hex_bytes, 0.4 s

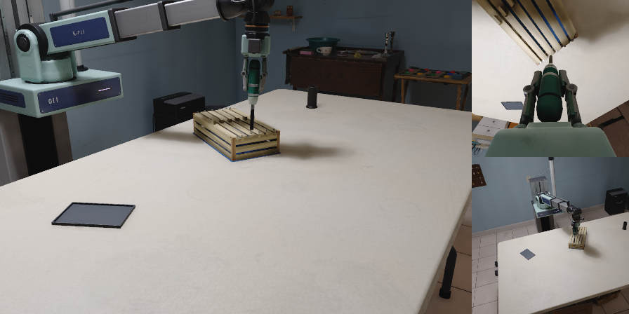R 48 240 1211, -5 100 -4, 99 4 -16, 30. Base. Camera 449, 0 35 94, 100 1 0

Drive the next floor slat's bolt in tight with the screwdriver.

802800834800800800FED800800800
